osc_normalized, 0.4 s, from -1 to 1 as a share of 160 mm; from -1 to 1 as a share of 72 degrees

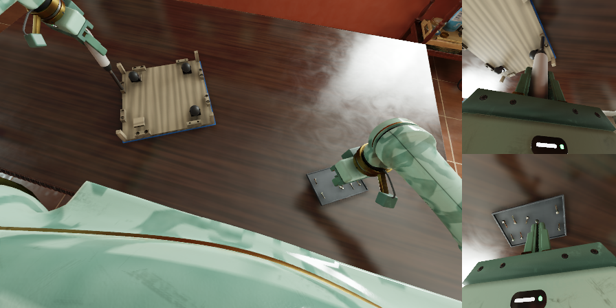R 387 -213 800, -2 3 -100, -54 84 3, 3. L 525 540 939, 30 -6 -95, 17 98 -1, 30. Base. Camera 138 19 1321, 42 13 -90, 29 -96 0

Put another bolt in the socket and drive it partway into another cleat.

[0.084, 0.405, 0.184, 0.201, 0.160, -0.281, 0.90, -0.082, -0.339, 0.219, 0.001, 0.001, 0.008, 1.00, 0.000, 0.000, 0.000]
